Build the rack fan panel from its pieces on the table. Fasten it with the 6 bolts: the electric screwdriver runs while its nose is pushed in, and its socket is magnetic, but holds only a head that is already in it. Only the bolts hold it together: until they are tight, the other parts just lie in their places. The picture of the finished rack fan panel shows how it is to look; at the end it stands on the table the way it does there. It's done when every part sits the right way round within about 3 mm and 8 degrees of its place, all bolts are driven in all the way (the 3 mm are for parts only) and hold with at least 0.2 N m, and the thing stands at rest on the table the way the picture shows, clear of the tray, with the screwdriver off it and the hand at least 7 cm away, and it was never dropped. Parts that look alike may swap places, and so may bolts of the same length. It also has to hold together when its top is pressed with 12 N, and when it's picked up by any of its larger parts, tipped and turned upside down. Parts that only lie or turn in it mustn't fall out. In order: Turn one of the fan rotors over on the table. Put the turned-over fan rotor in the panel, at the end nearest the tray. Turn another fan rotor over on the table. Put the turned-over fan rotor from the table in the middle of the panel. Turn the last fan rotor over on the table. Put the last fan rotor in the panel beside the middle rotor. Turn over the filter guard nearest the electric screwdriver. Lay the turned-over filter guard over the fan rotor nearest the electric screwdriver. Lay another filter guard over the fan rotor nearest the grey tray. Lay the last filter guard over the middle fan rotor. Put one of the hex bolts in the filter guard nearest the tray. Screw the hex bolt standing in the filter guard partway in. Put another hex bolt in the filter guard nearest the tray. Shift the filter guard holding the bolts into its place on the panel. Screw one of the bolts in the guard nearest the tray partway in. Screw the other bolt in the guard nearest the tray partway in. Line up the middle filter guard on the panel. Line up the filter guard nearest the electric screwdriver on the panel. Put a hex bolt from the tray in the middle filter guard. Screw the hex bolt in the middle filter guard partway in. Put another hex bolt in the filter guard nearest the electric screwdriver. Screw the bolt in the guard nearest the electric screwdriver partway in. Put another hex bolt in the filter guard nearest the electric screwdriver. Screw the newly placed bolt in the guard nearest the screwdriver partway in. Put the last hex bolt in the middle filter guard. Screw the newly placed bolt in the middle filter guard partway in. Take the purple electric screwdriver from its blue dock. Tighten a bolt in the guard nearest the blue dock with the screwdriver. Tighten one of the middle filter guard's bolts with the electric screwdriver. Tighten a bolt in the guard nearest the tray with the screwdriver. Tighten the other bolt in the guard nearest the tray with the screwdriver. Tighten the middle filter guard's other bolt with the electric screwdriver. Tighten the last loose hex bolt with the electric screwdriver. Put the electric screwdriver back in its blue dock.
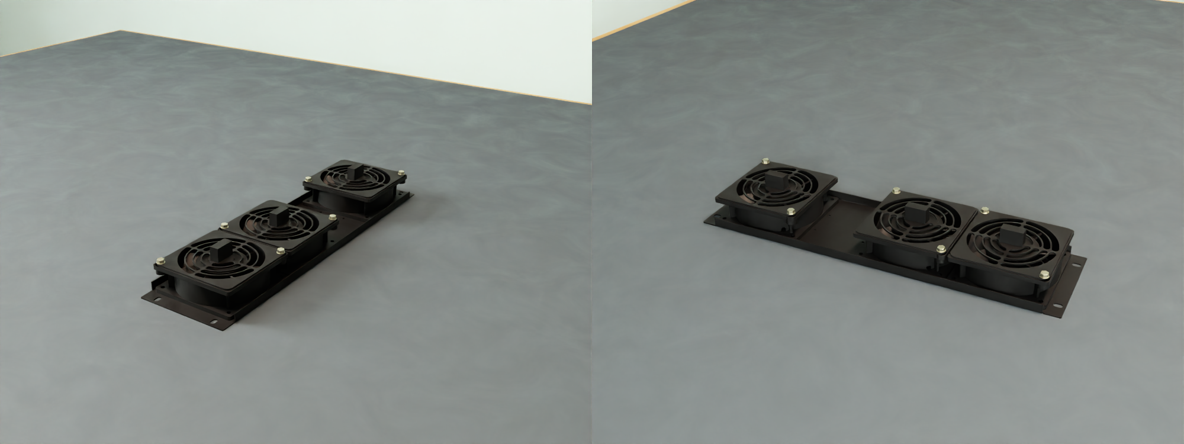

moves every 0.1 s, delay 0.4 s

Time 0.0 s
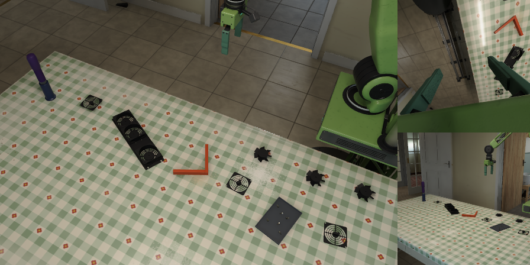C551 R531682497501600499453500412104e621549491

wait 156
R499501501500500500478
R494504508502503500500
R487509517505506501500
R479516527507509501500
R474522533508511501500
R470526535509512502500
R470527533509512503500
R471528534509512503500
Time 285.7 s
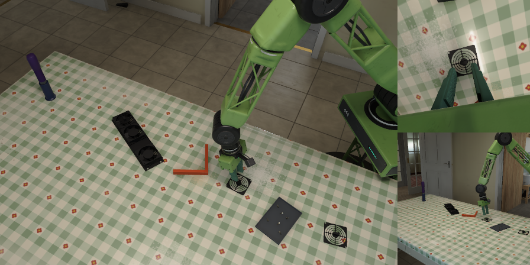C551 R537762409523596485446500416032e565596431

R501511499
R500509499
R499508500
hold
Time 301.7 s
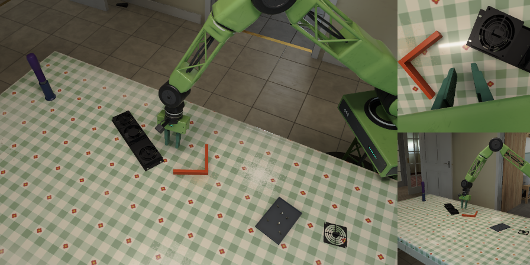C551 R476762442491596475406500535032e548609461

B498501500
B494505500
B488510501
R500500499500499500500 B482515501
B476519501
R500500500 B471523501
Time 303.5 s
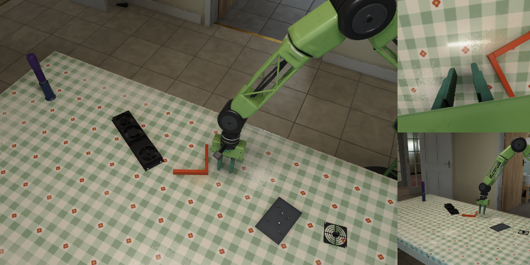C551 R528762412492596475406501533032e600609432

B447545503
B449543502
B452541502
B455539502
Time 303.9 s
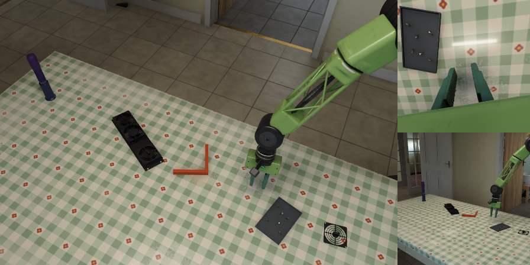C551 R552763398492596475405501532032e628609417

B458536502
B462532502
B467528502
B472525502
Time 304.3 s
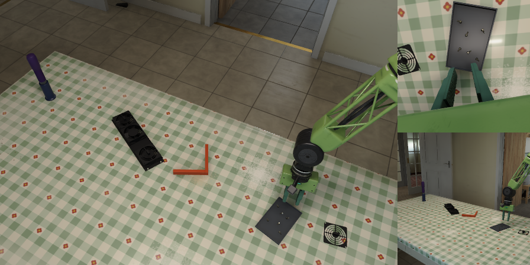C551 R582762380492596475405500531032e654609402

B477521501
B482515501
B487510500
B493506500
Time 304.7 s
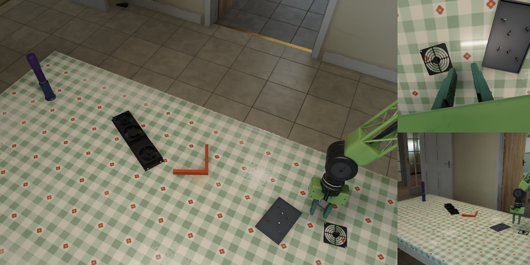C551 R600762370492596475405500531032e673609391

hold
hold
hold
hold
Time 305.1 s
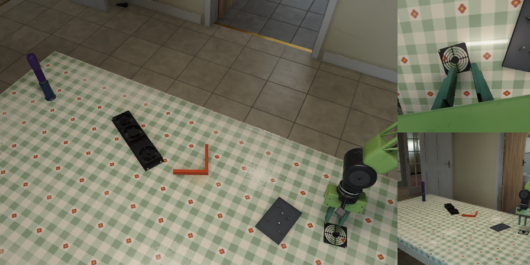C551 R611762363492596475405500531032e683609386

hold
hold
hold
hold
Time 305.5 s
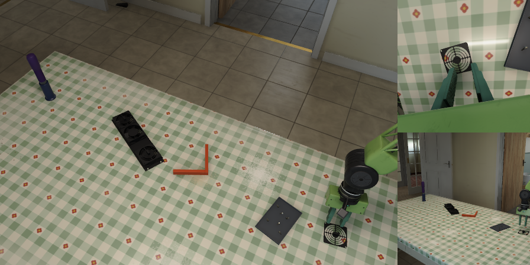C551 R612763363492596475405501531032e684609385

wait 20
R504501494
R508504486500499500500
R507510483
R503518487500499500500
R500519492
R499514496
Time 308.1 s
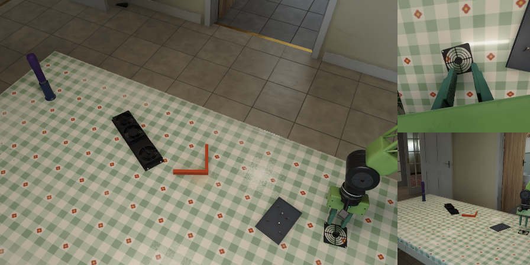C551 R612763362492596475405501531032e684609385

R499511499
R500510500
R500507500
hold
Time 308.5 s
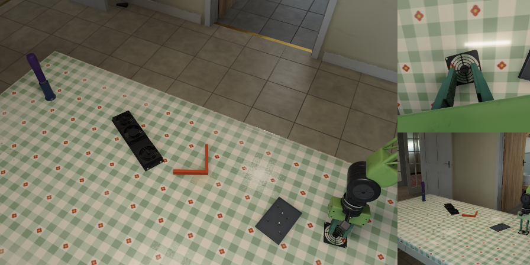C551 R614769356493596475404501529032e681613380

hold
R500500500500500500468
hold
hold
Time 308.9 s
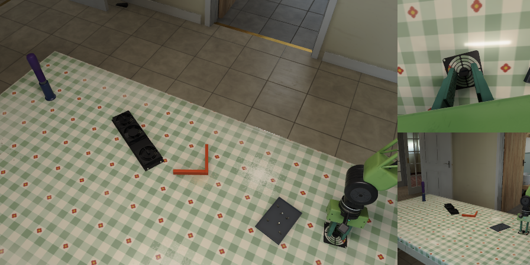C551 R614773356493596475404501529032e679616380

hold
hold
hold
hold
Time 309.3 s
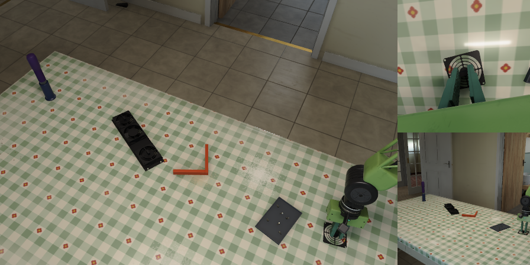C551 R614773356493596475404500529017e679616380

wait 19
R499497500
R498488501
R493481504500502500500
R480478511499507500500
R468480517499511500500
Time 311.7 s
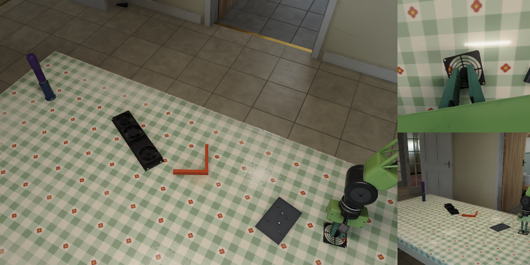C551 R614773356493596475404501529016e679616380

R461482520499513500500
R458484521500514501500
R455489523500515501500
R454491522500515500500
